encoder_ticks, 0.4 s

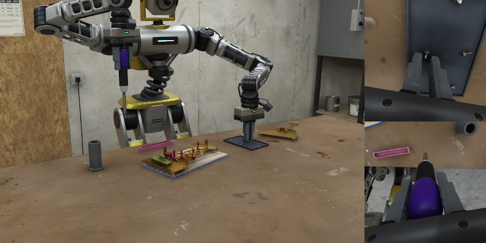R joints 125 63 -104 109 -70 101 31, 387 -288 314, 0 0 -100, 25 -97 0, 34. L joints 58 39 -74 92 -115 87 52, 457 182 19, 0 0 -100, 2 -100 0, 11. Torso joints 383. Base. Camera 1567 -702 450, -85 46 -25, 47 88 -1
3467,2763,865,3290,1254,3198,2406,34,2711,2488,1211,3098,745,3034,2639,11,383,0,0,2048

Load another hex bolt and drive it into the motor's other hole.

3467,2762,865,3289,1255,3199,2406,0,2705,2487,1209,3093,740,3027,2636,8,383,0,0,2048
